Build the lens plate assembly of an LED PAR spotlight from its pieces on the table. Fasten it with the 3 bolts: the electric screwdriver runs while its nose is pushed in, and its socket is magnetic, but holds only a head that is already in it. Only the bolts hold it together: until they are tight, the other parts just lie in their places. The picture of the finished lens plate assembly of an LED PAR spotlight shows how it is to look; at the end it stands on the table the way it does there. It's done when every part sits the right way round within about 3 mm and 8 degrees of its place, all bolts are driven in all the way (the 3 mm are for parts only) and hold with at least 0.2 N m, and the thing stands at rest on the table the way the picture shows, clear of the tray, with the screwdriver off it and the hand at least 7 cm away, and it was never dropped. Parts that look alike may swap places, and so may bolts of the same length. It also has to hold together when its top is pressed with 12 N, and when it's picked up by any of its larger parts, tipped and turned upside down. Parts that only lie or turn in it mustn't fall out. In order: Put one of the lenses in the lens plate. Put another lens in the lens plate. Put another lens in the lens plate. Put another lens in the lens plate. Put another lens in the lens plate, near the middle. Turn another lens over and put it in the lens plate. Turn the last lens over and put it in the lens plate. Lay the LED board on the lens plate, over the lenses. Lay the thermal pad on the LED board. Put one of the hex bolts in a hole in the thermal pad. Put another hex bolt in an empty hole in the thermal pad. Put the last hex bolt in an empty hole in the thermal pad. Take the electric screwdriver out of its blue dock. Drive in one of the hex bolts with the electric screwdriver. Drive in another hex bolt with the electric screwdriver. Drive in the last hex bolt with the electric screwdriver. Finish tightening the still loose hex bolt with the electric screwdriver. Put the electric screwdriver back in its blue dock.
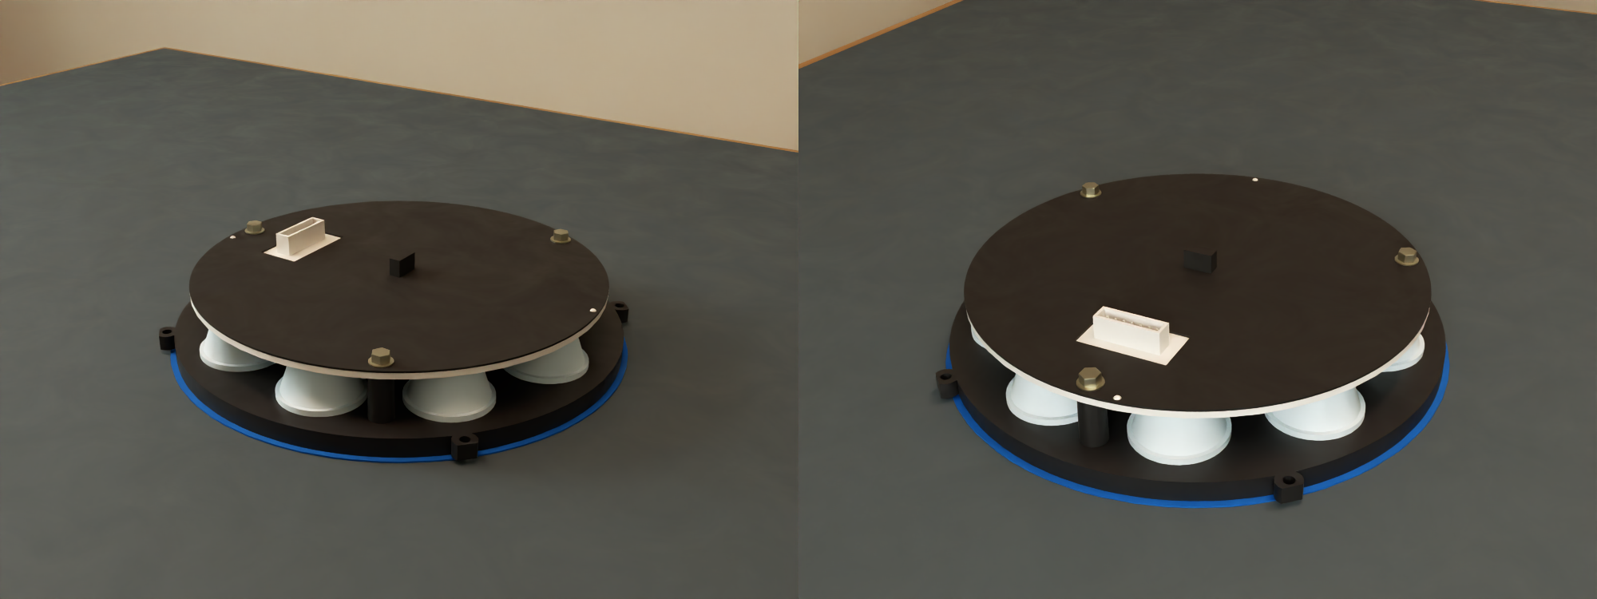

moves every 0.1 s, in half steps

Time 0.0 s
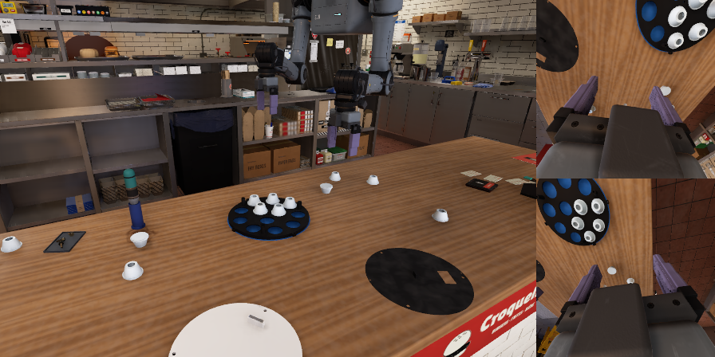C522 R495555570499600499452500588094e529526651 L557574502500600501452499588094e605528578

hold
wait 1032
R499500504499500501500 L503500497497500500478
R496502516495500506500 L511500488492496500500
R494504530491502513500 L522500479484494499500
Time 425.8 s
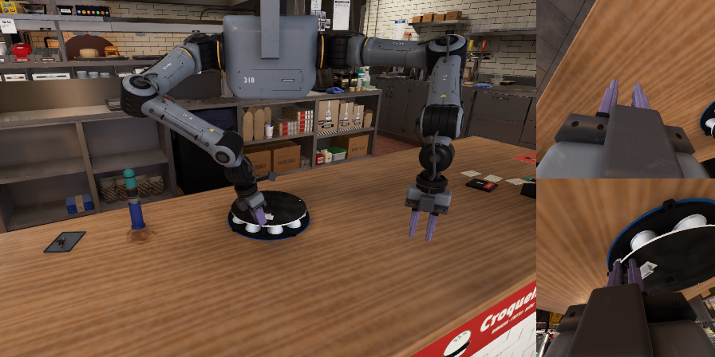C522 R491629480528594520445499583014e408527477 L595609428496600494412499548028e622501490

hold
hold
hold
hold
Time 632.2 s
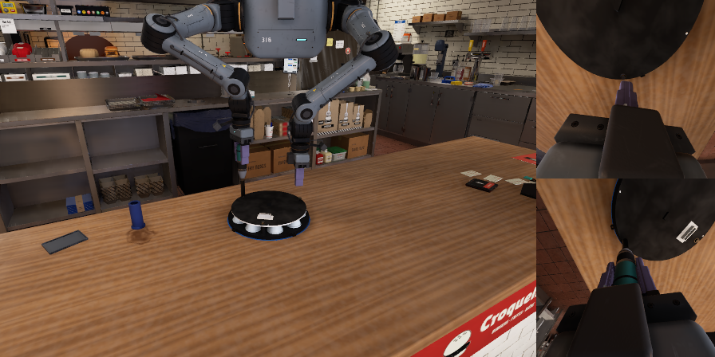C522 R473595533500600501554501416035e410486528 L526615525500600501489499599000e583498518

R501502501 L503500500
R500494500 L518498489500494500500
R500484500 L539498478500488500500
R501472501 L564496466500480500500
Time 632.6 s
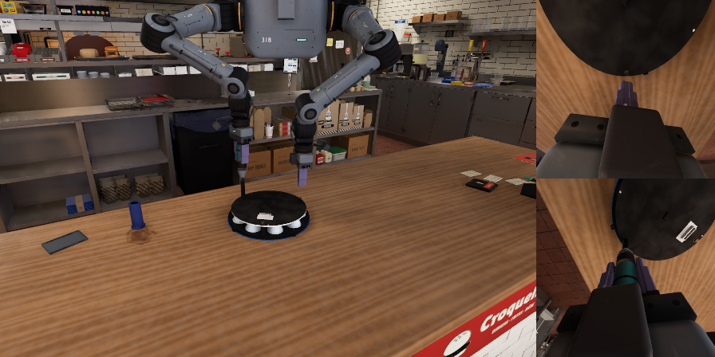C522 R473594533501600501554500416035e410485528 L530615523500600501485499599000e587498518

R506462500 L581494455500474500500
R527460495500494500500 L590494449500472500500e573476509
R552462488500486500500 L590494449500472500500
R573474485500480500500e573488461 L588492448500470500500
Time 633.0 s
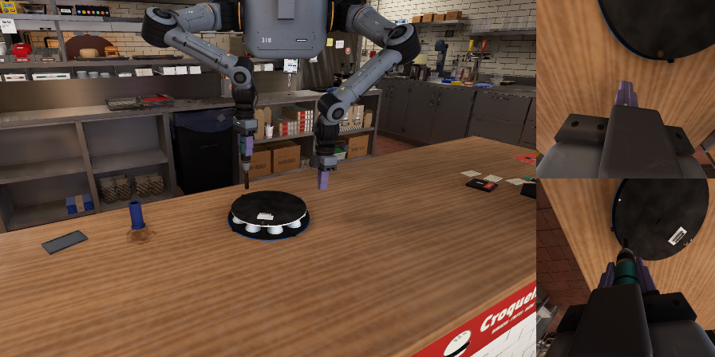C522 R478586533501600501558500418035e414481525 L548613512499600501465499594000e603493520

R587490485500478500500 L588492448500470500500
R596496484500476500500 L588492448500470500500e552480517
R598496484499474499500 L588494448500470500500
R598498484499474499500 L588496448500472500500
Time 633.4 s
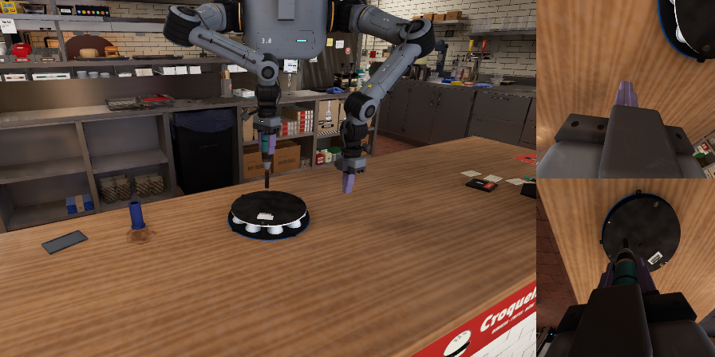C522 R496584530501600501570501429035e434481518 L565611502499600501447499585000e615490525

R597498486500476500500 L591498450500472500500
R594498486500476500500e594500491 L592496449500470500500e531490517
R591500489500476500500 L590494446499470499500
R578508495499480499500 L590492446499470499500
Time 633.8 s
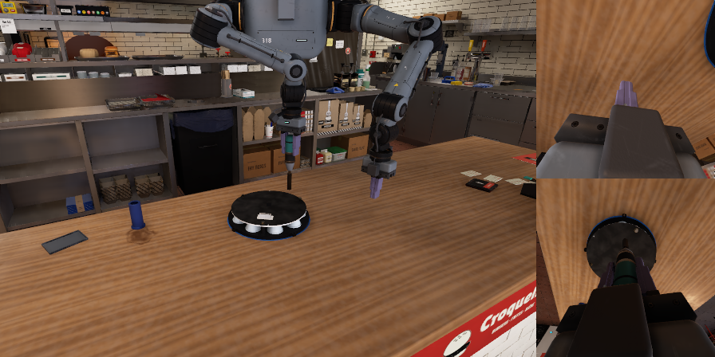C522 R519585527500600502583501445035e455482516 L588610489499600500427499569000e622488528

R564518504499486499500 L591492450500470500500
R540522509500492500500 L584494452500474500500
R522520509 L573496456500476500500
R507512504 L552498466500482500500e493502496
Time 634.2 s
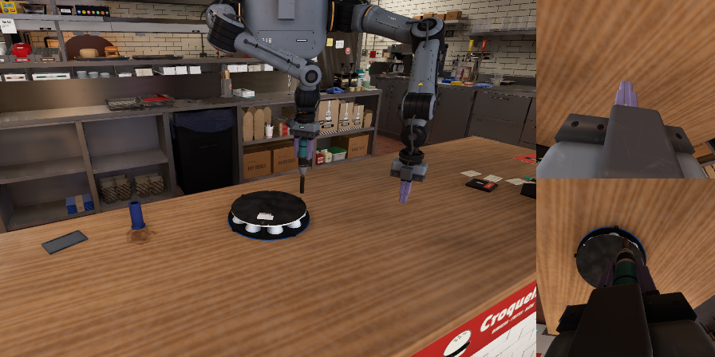C522 R529589528500600501587501451035e465486517 L606609479499600501415499552000e624489530

L533498479500488500500
R499498501 L515498487
hold
L500500500499500499500
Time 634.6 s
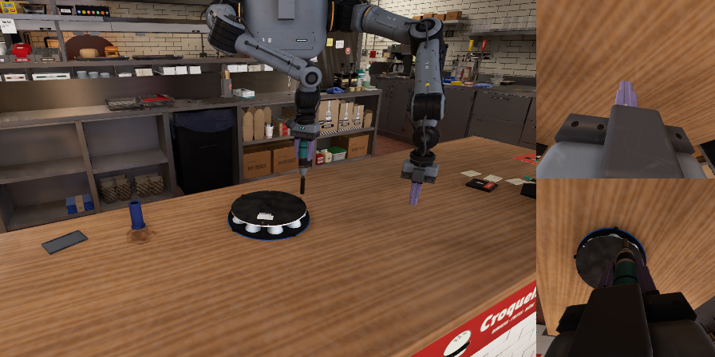C522 R529590529500600501587500451035e465487518 L611609476499600501412498547000e623489529

L500500500
hold
hold
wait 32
R500498497
